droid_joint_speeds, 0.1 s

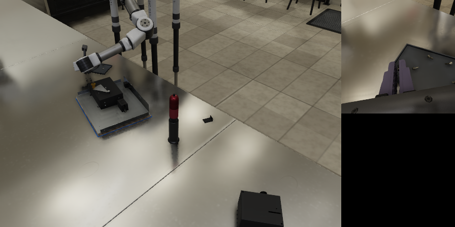R joints -73 63 102 90 59 97 105, 582 32 34, -54 -69 -49, -80 60 3, 6. Torso joints 675. Base. Camera 1483 1201 856, -64 -43 -64, -56 83 0

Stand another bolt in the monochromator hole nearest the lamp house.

[-0.14, 0.36, 0.05, 0.34, 0.15, -0.31, -0.98, 1.00, 0.000, 0.000, 0.000, 0.00]
